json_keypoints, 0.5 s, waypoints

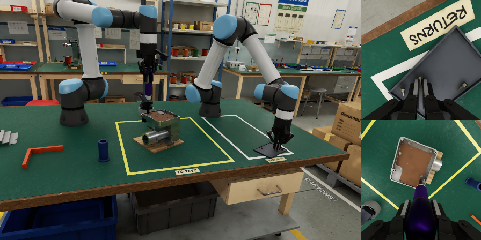R 355 -62 316, 2 2 -100, 70 -71 -1, 34. L 603 528 29, 0 0 -100, -42 -91 0, 5. Camera 1445 -292 544, -88 32 -36, 32 95 7
{"right": {"points": [353.3, -65.5, 435.5, 336.2, -43.4, 315.7, 374.1, -81.5, 315.4]}, "left": {"points": [602.4, 527.7, 149.4, 597.4, 516.7, 29.3, 608.2, 539.6, 29.4]}}

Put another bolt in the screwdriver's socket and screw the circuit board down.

{"right": {"points": [353.3, -65.4, 436.5, 339.7, -46.8, 316.7, 370.6, -77.9, 316.4]}, "left": {"points": [603.2, 527.9, 150.3, 597.0, 515.8, 30.2, 609.0, 540.8, 30.3]}}
